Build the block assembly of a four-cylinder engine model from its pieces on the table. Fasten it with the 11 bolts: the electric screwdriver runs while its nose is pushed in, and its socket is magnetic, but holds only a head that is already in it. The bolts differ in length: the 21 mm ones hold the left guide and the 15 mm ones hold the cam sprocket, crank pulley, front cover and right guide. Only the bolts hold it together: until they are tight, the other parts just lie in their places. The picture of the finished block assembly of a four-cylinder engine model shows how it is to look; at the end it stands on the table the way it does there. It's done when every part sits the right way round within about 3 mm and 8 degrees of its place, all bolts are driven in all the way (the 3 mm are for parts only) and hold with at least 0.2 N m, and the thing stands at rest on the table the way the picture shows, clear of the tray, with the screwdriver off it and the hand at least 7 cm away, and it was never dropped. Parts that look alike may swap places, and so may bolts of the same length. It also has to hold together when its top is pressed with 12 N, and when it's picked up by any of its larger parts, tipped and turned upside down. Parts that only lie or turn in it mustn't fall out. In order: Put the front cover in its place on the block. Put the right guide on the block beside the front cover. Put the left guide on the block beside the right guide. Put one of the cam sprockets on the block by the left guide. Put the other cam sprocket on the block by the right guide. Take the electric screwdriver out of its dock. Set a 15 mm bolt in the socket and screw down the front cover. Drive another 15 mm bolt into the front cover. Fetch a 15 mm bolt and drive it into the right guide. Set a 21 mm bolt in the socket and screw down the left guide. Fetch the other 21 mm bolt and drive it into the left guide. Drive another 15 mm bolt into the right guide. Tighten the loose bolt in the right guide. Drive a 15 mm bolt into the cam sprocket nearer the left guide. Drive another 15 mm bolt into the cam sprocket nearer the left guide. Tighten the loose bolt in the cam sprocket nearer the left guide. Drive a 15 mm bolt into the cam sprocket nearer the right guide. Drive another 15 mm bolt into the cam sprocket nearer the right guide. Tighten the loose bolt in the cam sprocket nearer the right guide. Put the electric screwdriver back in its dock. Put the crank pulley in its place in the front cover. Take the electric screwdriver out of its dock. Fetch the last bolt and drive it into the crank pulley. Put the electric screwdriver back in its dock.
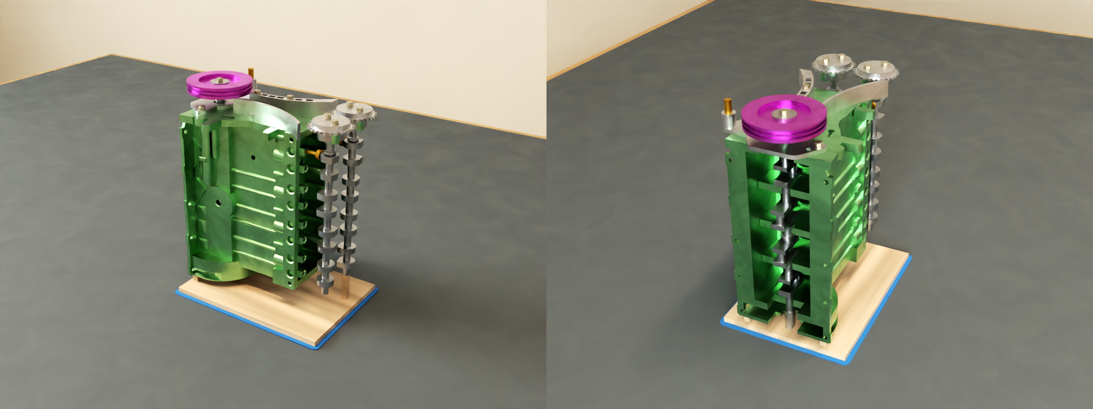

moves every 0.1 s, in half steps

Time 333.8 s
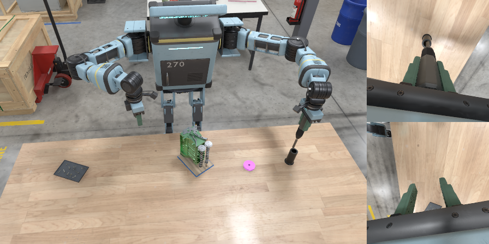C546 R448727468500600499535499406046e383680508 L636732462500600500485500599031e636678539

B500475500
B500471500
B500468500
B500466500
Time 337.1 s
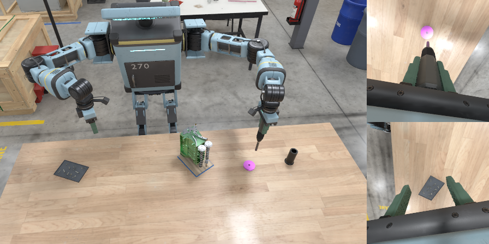C546 R396733462501600500546499411071e334682507 L590732458500600500485500599031e589678535

R437564483500466500500
R433570479500464500500
R431574477500462500500
R430574479500460500500
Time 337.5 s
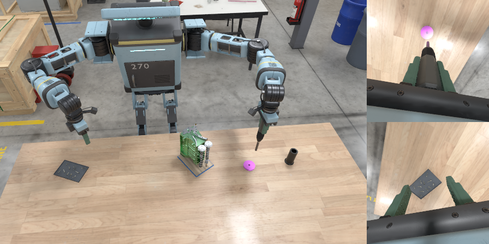C546 R382748458501600500568499427071e328689513 L590732458500600500485500599031e589678535

R431570480500462500500
R430572482499462501500
R430572482499460501500
R430572482500462500500e492514512
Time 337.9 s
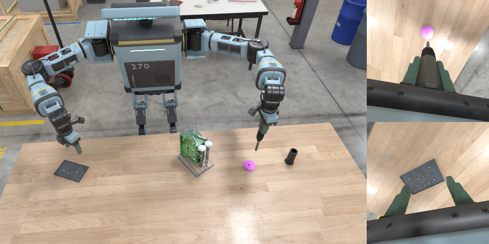C546 R367764453501600500586499449071e325694517 L590732458500600500485500599031e589678535

R437564485500466500500
R446556488499470501500
R461538489499478501500
R477524492500486500500
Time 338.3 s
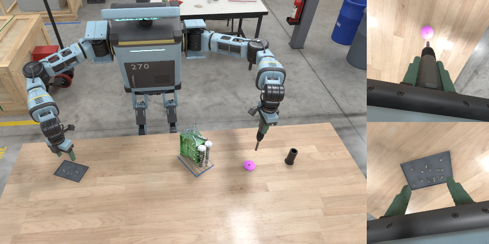C546 R356774451500600500594500467071e325697518 L590732458500600500485500599031e589678535

R490510496
hold
R500500500
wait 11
R500500500
hold
hold
hold
hold
hold
hold
hold
hold
hold
hold
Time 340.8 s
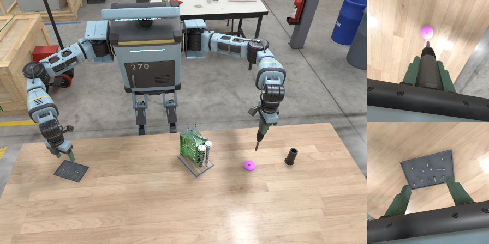C546 R356775450501600500595500469071e325697517 L590732458500600500485500599031e589678535

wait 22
R500500500500502500460
R500502500500508500460
R499504501500520500460
R496508502500536500463
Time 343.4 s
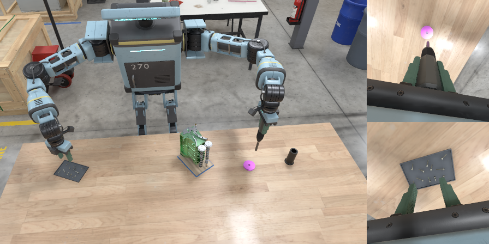C546 R356776450501600500592500462038e325697517 L590732458500600500485500599031e589678535

R496510502500552500500
R497512503499564499500
R496512504499574499500
R493512505500576500500
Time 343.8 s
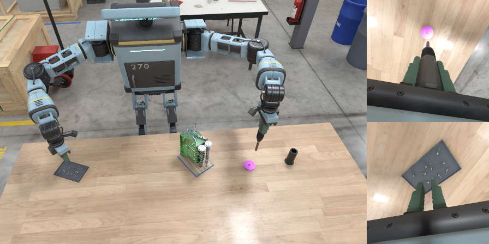C546 R355778451501600500571499429015e325699518 L590732458500600500485500599031e589678535

R493512505500576500500e500500500
R494512503500576500500
R494512503500576500500
R495516506500574500500
